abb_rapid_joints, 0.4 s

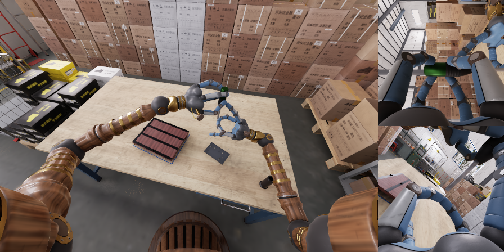R joints 91 26 -91 102 124 -64 6, 627 -159 258, 33 92 19, 94 -34 0, 0, tips 0 -7 162, 134 0 166, 0 8 162, -135 0 167. L joints 45 59 -88 121 74 -18 36, 625 -154 438, 27 -96 -2, -69 -18 -70, 42, tips 0 32 177, 32 1 177, -1 -29 177, -30 -1 177. Torso joints 355. Base. Head 0 50. Camera 113 -1 834, 64 0 -77, 0 -100 0
T_ROB_R: MoveAbsJ [91.0,26.2,-91.1,102.0,124.0,-63.7,5.7], vmax, fine, tool0;
T_ROB_R: g_MoveTo 0.0;
T_ROB_R: Set_thumb [0.0,-6.8,162.3];
T_ROB_R: Set_index [133.7,-0.1,166.4];
T_ROB_R: Set_middle [0.0,8.1,162.3];
T_ROB_R: Set_ring [-134.7,0.0,166.6];
T_ROB_L: MoveAbsJ [45.3,59.1,-87.9,120.9,74.1,-18.0,35.6], vmax, fine, tool0;
T_ROB_L: g_MoveTo 42.0;
T_ROB_L: Set_thumb [0.0,32.4,177.0];
T_ROB_L: Set_index [31.7,1.3,177.2];
T_ROB_L: Set_middle [-1.3,-29.3,177.1];
T_ROB_L: Set_ring [-30.1,-1.1,177.1];
Set_torso [354.5];
Set_base [0.0,0.0,0.0];
Set_head [0.0,50.1];

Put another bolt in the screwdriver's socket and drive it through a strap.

T_ROB_R: MoveAbsJ [91.0,26.8,-91.6,103.0,124.2,-62.7,6.2], vmax, fine, tool0;
T_ROB_R: g_MoveTo 0.4;
T_ROB_R: Set_thumb [0.0,-6.5,161.7];
T_ROB_R: Set_index [133.9,-0.1,166.3];
T_ROB_R: Set_middle [0.0,6.0,161.0];
T_ROB_R: Set_ring [-134.2,-0.1,167.0];
T_ROB_L: MoveAbsJ [45.3,59.2,-87.9,120.9,74.2,-17.9,35.5], vmax, fine, tool0;
T_ROB_L: g_MoveTo 27.4;
T_ROB_L: Set_thumb [-3.0,9.4,165.0];
T_ROB_L: Set_index [-0.2,-17.7,157.2];
T_ROB_L: Set_middle [17.7,2.7,156.1];
T_ROB_L: Set_ring [1.7,17.9,156.7];
Set_head [-0.1,50.2];
